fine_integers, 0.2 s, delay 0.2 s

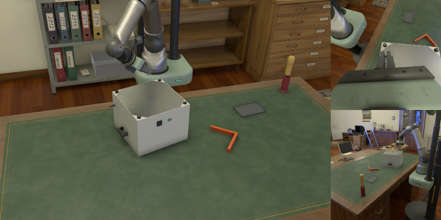R 432 -139 264, -22 68 -70, 92 38 8, 6. Base. Camera 1849 -495 1065, -78 25 -57, 29 96 2
43212,-13856,26385,-13210,-20537,-6545,602,0,0,0

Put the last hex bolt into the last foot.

42235,-23028,25966,-15927,-16690,-9806,0,0,0,0
